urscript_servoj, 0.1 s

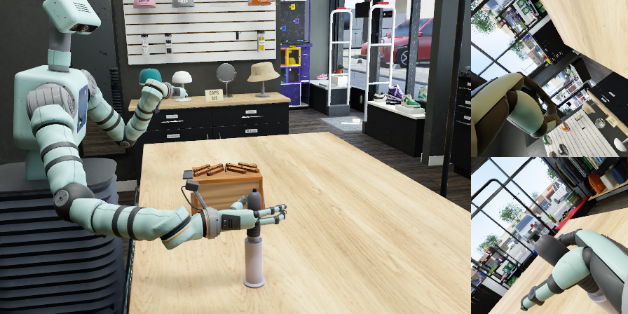R joints 19 47 29 59 132 -50 24, 562 -593 173, 72 69 4, 69 -72 -7, 81, tips 13 -11 103, 20 88 105, 6 89 105. L joints 30 33 -9 138 13 -140 12, 434 398 290, 0 98 -18, -100 0 0, 0, tips 15 -34 90, 16 -43 91, 5 -36 59. Torso joints 209. Base. Camera 355 -1507 543, 16 95 -27, 99 -17 -3
servoj([0.3303, 0.8131, 0.5081, 1.0350, 2.3056, -0.8740, 0.4150]) # right
rq_move(0) # right
set_thumb([0.013, -0.011, 0.103]) # right
set_index([0.020, 0.088, 0.105]) # right
set_middle([0.006, 0.089, 0.105]) # right
servoj([0.5262, 0.5747, -0.1512, 2.4026, 0.2322, -2.4467, 0.2060]) # left
rq_move(255) # left
set_thumb([0.015, -0.034, 0.090]) # left
set_index([0.016, -0.043, 0.091]) # left
set_middle([0.005, -0.036, 0.059]) # left
set_torso([0.209])
set_base([0.000, 0.000, 0.0000])

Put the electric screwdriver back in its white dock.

servoj([0.3064, 0.8317, 0.5479, 1.0046, 2.3479, -0.9359, 0.4105]) # right
set_thumb([0.013, -0.008, 0.104]) # right
set_index([0.020, 0.086, 0.105]) # right
set_middle([0.006, 0.086, 0.105]) # right
set_thumb([0.015, -0.036, 0.089]) # left
set_index([0.015, -0.043, 0.091]) # left
set_base([0.000, 0.000, -0.0002])
